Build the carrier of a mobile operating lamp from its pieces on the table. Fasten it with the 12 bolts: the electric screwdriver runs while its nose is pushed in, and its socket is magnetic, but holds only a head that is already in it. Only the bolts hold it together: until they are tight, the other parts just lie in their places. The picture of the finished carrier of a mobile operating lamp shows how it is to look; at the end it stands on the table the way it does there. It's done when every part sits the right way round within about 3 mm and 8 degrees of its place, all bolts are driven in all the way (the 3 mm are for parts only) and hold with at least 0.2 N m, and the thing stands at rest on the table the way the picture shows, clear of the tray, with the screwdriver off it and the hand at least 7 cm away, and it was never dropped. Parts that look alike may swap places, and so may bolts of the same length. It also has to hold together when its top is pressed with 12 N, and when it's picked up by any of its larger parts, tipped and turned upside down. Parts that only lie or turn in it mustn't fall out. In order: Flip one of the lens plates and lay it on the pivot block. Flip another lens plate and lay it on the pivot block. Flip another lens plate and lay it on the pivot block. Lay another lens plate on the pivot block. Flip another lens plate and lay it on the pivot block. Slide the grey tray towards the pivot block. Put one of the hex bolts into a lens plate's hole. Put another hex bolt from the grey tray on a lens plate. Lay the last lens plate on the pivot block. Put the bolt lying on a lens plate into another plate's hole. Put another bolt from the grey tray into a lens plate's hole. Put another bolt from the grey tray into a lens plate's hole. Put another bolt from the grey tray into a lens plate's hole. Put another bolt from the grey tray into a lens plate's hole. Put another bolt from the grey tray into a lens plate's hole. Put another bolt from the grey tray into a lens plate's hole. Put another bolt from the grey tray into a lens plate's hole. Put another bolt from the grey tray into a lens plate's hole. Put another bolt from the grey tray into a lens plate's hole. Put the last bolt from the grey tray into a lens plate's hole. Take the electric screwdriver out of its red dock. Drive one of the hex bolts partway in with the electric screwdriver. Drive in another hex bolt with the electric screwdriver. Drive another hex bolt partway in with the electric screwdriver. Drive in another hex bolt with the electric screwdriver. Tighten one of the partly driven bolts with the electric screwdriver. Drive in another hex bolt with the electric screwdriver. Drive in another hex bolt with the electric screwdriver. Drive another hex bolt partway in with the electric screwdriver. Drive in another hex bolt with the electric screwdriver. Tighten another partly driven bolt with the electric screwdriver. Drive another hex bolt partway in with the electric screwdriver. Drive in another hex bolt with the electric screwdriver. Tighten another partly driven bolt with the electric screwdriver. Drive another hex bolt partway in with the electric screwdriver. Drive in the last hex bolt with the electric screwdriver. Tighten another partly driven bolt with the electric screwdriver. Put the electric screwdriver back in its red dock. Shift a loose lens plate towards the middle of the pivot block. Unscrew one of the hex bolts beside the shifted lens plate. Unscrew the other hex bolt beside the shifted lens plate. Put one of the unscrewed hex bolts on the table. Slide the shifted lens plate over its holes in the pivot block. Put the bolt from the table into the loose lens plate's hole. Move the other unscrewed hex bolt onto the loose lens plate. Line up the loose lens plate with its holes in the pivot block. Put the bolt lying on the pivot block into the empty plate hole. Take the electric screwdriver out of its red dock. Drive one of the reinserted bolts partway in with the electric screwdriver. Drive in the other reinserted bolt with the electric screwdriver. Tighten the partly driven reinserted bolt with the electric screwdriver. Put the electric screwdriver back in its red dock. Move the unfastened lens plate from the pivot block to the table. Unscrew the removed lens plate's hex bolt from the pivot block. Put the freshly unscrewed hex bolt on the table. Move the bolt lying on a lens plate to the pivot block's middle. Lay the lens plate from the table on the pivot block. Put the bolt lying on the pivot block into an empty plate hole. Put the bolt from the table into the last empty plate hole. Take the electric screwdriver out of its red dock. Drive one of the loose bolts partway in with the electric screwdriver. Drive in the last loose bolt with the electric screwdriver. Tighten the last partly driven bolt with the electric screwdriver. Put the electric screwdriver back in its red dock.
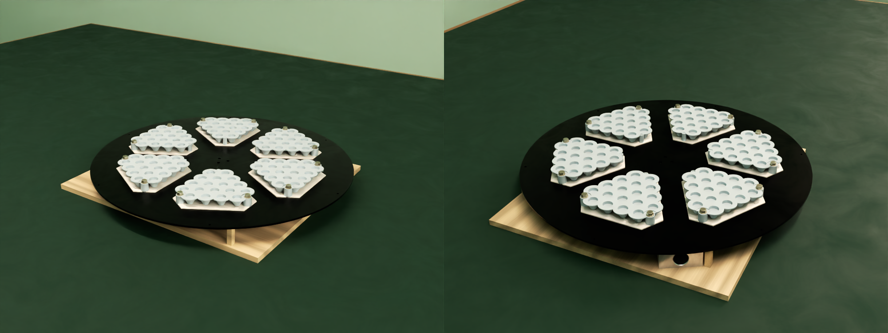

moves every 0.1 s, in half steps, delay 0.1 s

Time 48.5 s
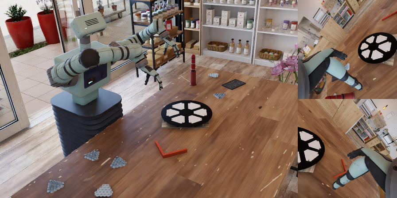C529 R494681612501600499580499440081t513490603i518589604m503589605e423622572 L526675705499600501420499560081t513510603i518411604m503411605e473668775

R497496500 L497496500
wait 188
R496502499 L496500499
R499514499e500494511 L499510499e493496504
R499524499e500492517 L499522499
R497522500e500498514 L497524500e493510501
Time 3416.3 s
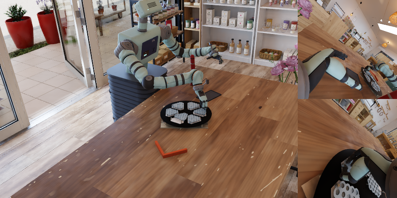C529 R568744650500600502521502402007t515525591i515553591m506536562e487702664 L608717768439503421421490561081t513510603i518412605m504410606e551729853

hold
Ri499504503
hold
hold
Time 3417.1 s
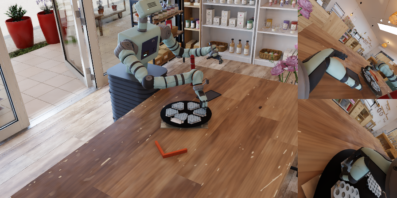C529 R568744650500600502522501402007t515525591i515553592m506536562e487702664 L608717768439503421421490561081t513510603i518412605m504410606e552729853

hold
Ri499505502
hold
hold
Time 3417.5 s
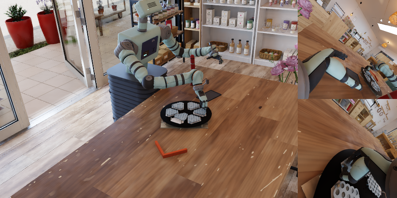C529 R568744650500600502522501402007t515525591i515553591m506536562e487702664 L608717768439503421421490561081t513510603i518412605m504410606e552729853

hold
hold
Ri499505503
Ri499506503
hold
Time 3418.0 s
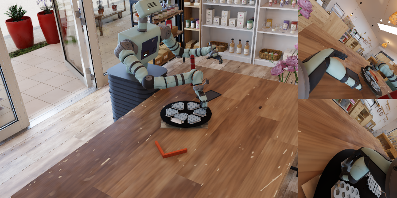C529 R568744650500600502522501402007t515525591i515553591m506536562e487702664 L608717768439503421421490561081t513510603i518412605m504410606e552729853

hold
hold
hold
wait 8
Ri498506503
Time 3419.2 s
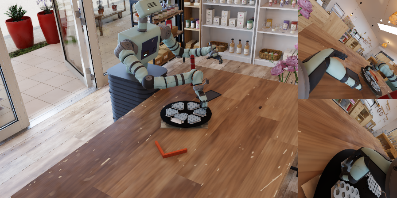C529 R568744650500600502522501402007t515525591i515554591m506536562e487702664 L608717768439503421421490561081t513510603i518412605m504410606e552729853

hold
hold
hold
hold
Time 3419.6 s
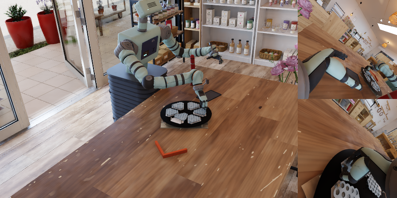C529 R568744650500600502522501402007t515525591i515554592m506536562e487702664 L608717768439503421421490561081t513510603i518412605m504410606e552729853

hold
hold
hold
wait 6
R496502499
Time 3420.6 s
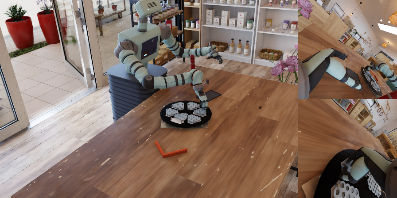C529 R568744650500600502522501402007t515525591i515554592m506536562e487702664 L608717768439503421421490561081t513510603i518412605m504410606e552729853

R496500499
R497500497
R499500499
R497500500i499504501
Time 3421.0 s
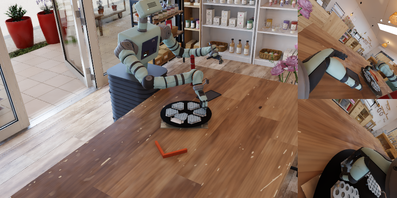C529 R568744650500600502521502402008t515525591i514556593m506536562e487702664 L608717768439503421421490561081t513510603i518412605m504410606e552729853

hold
hold
Ri499502501
hold
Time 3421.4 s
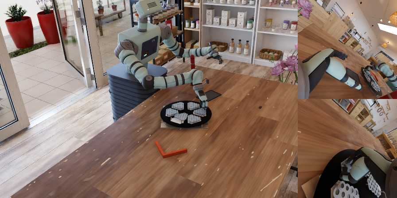C529 R568744650500600502521502402009t515525591i514556592m506536562e487702664 L608717768439503421421490561081t513510603i518412605m504410606e551729853

Ri500501501
hold
Ri500500501
Ri500499500
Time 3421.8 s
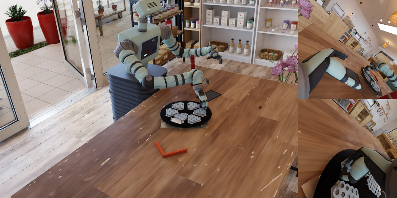C529 R568744650500600502521502402009t515525591i514556592m506536562e487702664 L608717768439503421421490561081t513510603i518412605m504410606e551729853

hold
hold
Ri500499500
hold
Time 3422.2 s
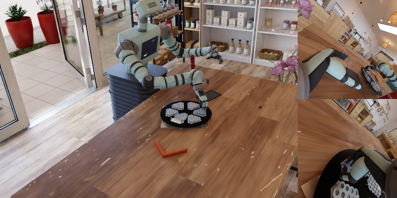C529 R568744650500600502521502402008t515525591i514555592m506536562e487702664 L608717768439503421421490561081t513510603i518412605m504410606e551729853

R497500500i500499500
R497502500t500499500i500499500
Rt500504500i501495500
hold
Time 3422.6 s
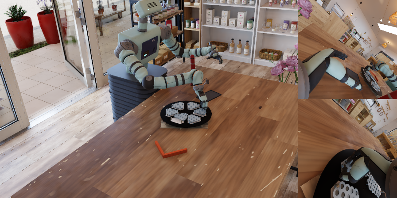C529 R568744650500600502521502402007t515525591i515554592m506536562e487702664 L608717768439503421421490561081t513510603i518412605m504410606e551729853

R497502500i501495500
Ri501495500
hold
Rt500502500i500496501
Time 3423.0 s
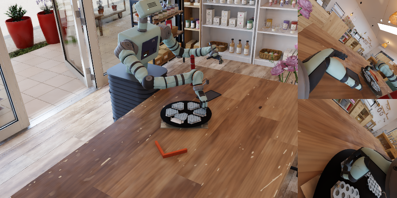C529 R568744649500600502521502402000t515529591i516547591m506536562e487702664 L608717768439503421421490561081t513510603i518412605m504410606e551729853

Rt500503500i500496501
Rt500504500
Rt500504499i500501500
Rt500501499i500499499
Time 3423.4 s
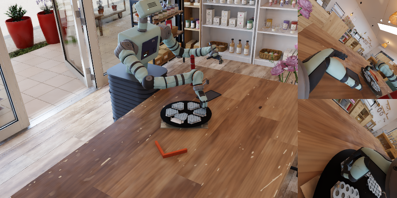C529 R568744649500600502521502402000t515531591i516545592m506536562e487702664 L608717768439503421421490561081t513510603i518412605m504410606e551729853

Rt500503498i500496498m500500498
Rm500500497
hold
Rm500500497
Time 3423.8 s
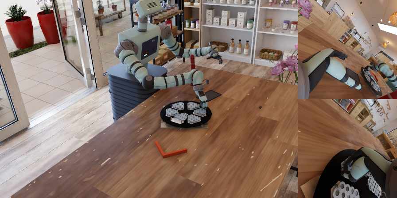C529 R568744649500600502521502402000t515531591i516545592m506537560e487702664 L608717768439503421421490561081t513510603i518412605m504410606e551729853

Rm500500497
hold
Rm500500497
hold
hold
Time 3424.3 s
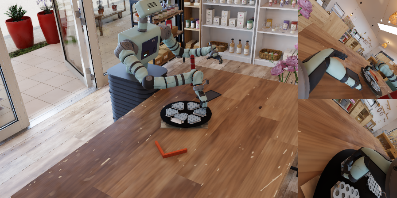C529 R568744649500600502521502402000t515531591i516545592m506537556e487702664 L608717768439503421421490561081t513510603i518412605m504410606e551729853

R496502501m500501499
Ri501496498
hold
R496504501500492500500
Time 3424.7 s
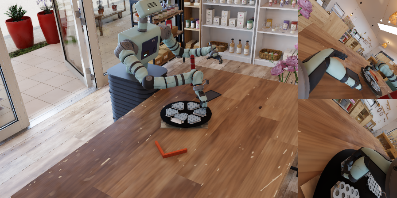C529 R568744649500600502521502402000t515531591i516545592m506537555e487702664 L608717768439503421421490561081t513510603i518412605m504410606e551729853

R496504501500480500500
R497502500500468500500
R499502501500456500500
R499502501501448499500
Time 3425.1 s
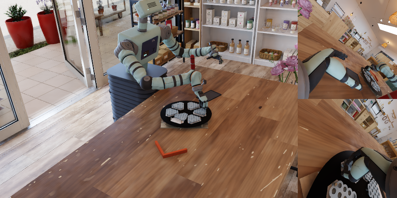C529 R568744649500600501543501410000t515531590i516545591m506538555e482701661 L608717768439503421421490561081t513510603i518412605m504410606e551729853

R499502499501446499500
R500504500500446500500
R501502501500448500500
R500502503500448500500i500497499
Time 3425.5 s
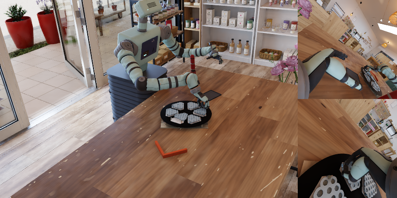C529 R567744649499600501575501434000t514531591i516545591m506538555e475700657 L607717768439503421421490561081t513510603i518412605m504410606e551729853

R499502504500446500500
R497502503501446501500
R497500500503446500500
R497500500501446499500t501502499
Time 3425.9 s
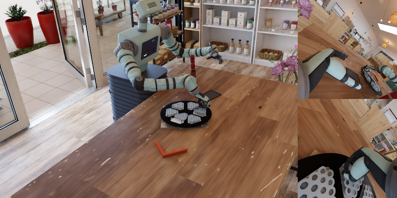C529 R567744650498600501595502470000t514532590i516545591m506538555e472698655 L608717768439503421421490561081t513510603i518412605m504410606e551729853

R496500499499448499500
R496500499500448500500
R496500501500446500500
R496500501500446500500
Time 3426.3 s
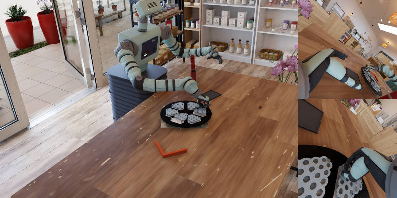C529 R567744649498600500599502510000t515532590i516546591m506538555e474697655 L608717768439503421421490561081t513510603i518412605m504410606e551729854

R494500503500446500500
R493500501501454499500
R494502500500466500500
R494500497500478500500
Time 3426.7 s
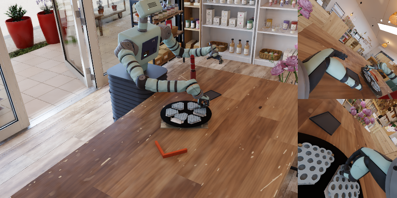C529 R566744649498600500590502543000t515532590i516546592m506538555e479697657 L608717768439503421421490561081t513510603i518412605m504410606e551729854

Ri501495498
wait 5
Rt500501500i500496499
Rt500501500i500499500
Rt500499500i500501500
Rt500498500i500502500
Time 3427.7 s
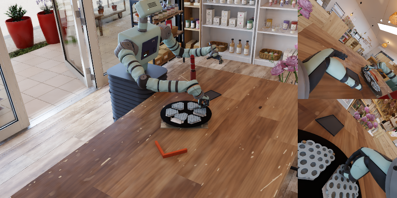C529 R566744649498600500589502546000t515532590i515547592m506538555e480697658 L608717768439503421421490561081t513510603i518412605m504410606e551729853

Rt500497500i500502500
Rt500496500i500503500
R497500497t500495500i499507500m500500502
Ri499507500m500499504
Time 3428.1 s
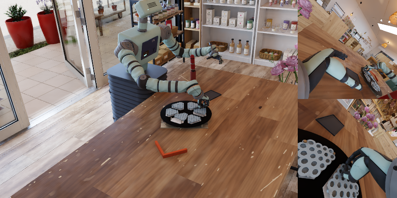C529 R566745649498600500589502546003t515529590i515550591m506538555e480697658 L608717768439503421421490561081t513510603i518412605m504410606e551729853

Rt500496501m500499506
Ri500501500
Rt500496501m500500503
Rt499497501i500499500
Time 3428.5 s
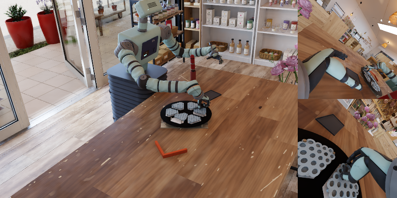C529 R566745649498600500589502546008t515525590i515554591m506537561e480697658 L608717768439503421421490561081t513510603i518412605m504410606e551729853

Rt499497501m499500501
R497496500
R497494500t500498502
Rm500500501
Rt500499501
hold
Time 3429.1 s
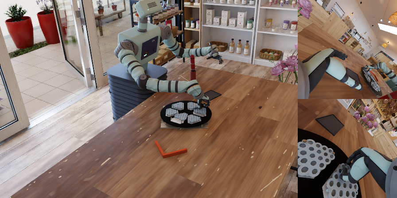C529 R566744649498600500589502546008t514524591i515554591m505536562e480697658 L608717768439503421421490561081t513510603i518412605m504410606e551729853

hold
Rt500501500
hold
hold
hold
hold
Rt500500499
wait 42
R496496501500506500500
R496496501500522500500
R497496500500542500500
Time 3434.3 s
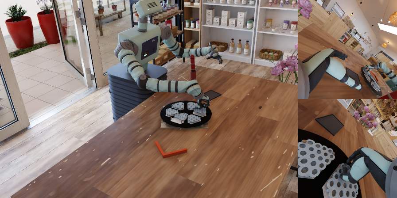C529 R566744649498600500591502542008t514524590i515554591m505536562e478697657 L608717768439503421421490561081t513510603i518412605m504410606e551729853

R499498501500560500500
R497498500499572499500
R497496500499578499500
R497494503501580499500
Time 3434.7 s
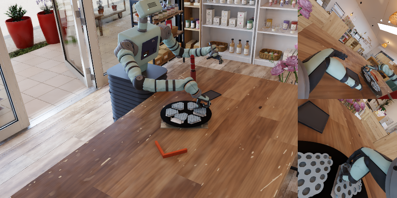C529 R566744649498600500600502495008t514524590i515554591m505536562e472696654 L608717768439503421421490561081t513510603i518412605m504410606e551729853

R497496503501578499500
R499498501500580500500
R499498501500580500500
R497498500500580500500
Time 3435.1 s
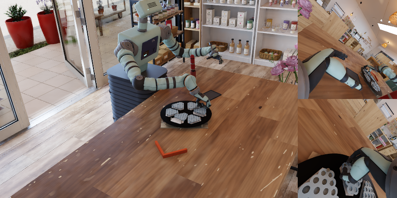C529 R567744650499600502579502439008t514524590i515554591m505536562e475697656 L608717768439503421421490561081t513510603i518412605m504410606e551729853

R496498501499580501500
R497498503499572501500e551504529
R497498503499558501500
R499496501499540501500
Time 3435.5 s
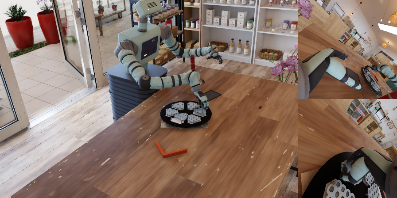C529 R568744650501600502534502406008t514524590i515554591m505536562e484699661 L608717768439503421421490561081t513510603i518412605m504410606e551729853

hold
R496498501501504501500
R496498501
R497498500500500500500
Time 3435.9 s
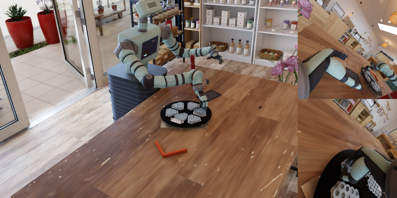C529 R568744650500600502522502402008t514524590i515554591m505536562e487699663 L608717768439503421421490561081t513510603i518412605m504410606e551729853

hold
hold
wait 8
R496502501i499499501
Rt500504500i500496500
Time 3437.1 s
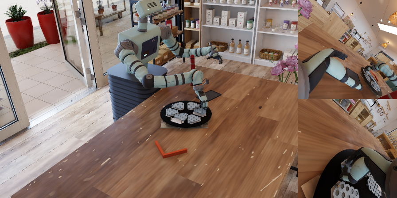C529 R568744650500600502522502402008t514524590i515554591m505536562e486699663 L608717768439503421421490561081t513510603i518412605m504410606e551729853

hold
Rt500504500i500495500
R497502500i500496500
Ri500496501
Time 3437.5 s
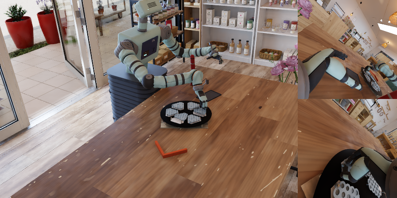C529 R568744650500600502522502402002t515528590i515549591m505536562e486699663 L608717768439503421421490561081t513510603i518412605m504410606e551729853

Rt500502500i500496501
Rt500503500i500496501
Rt500504500i500496500
Rt500504500i500501500
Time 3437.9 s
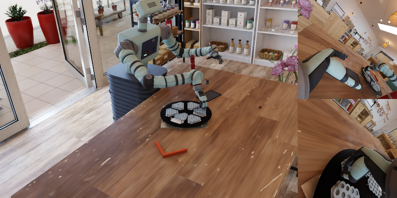C529 R568744650500600502522501402000t515531590i516545591m505536562e486699663 L608717768439503421421490561081t513510603i518412605m504410606e551729853

Rt500499500i500500501
Rt500502499i500498499m500500499
Rt501502498i501496498m500500498
Rm500500497
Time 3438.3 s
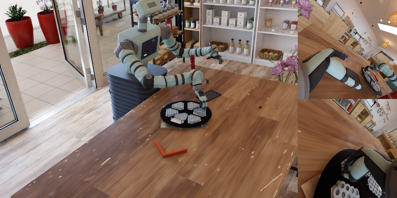C529 R568744650500600502522502402000t514531590i516545591m505536562e486699663 L608717768439503421421490561081t513510603i518412605m504410606e551729853

Rt501503498m500500497
Rt500504498i500496498m500500497
Rt500505498i500495498m500500497
hold
Rt501506497i501494497m500500497
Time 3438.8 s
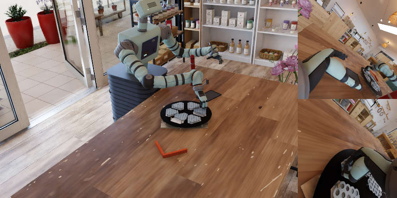C529 R568744650500600502522502402000t515531590i516545591m505537557e486699663 L608717768439503421421490561081t513510603i518412605m504410606e551729853

hold
R497502500m500500498
Rm500500498
Rm500501498
R497504500500496500500
R497504500500486500500m500501499
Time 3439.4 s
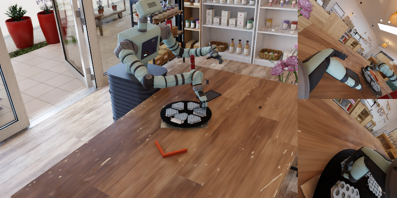C529 R568744650500600502522502403000t515531590i516545591m505537554e486699663 L608717768439503421421490561081t513510603i518412605m504410606e551729853

R499504501500472500500
R500504500500458500500
R500504500501450501500
R499502501501448501500
